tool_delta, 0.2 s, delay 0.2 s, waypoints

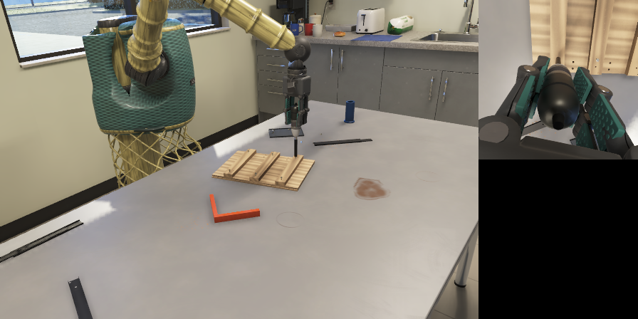R 169 439 1251, -2 100 -4, -77 1 64, 33. Base. Camera 1374, -3 42 91, 100 6 0

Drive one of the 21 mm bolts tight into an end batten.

R501501499502499468490 B500500500
